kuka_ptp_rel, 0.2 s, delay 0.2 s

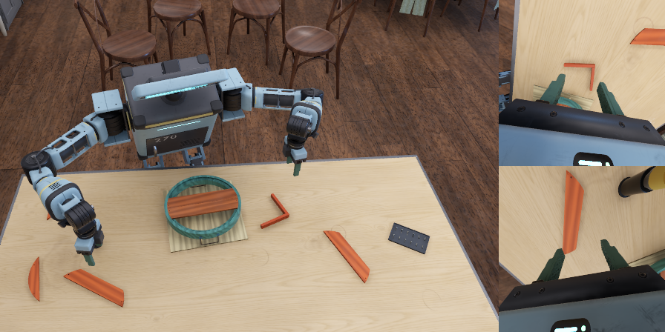R joints 123 58 -87 87 -89 96 -38, 554 -400 173, 0 0 -100, -91 41 0, 69. L joints 119 69 -69 111 97 -108 -49, 448 377 238, 0 0 -100, 100 -4 0, 61. Torso joints 365. Base. Camera 1538 -233 1495, -65 26 -71, 34 94 3

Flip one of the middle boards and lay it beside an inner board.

R: PTP_REL {A1 -0.88, A2 -0.26, A3 -0.10, A4 -2.06, A5 -0.54, A6 -0.91, A7 4.30}
L: PTP_REL {A1 0.07, A2 0.62, A3 0.38, A4 -1.77, A5 -0.28, A6 -0.62, A7 -1.27}
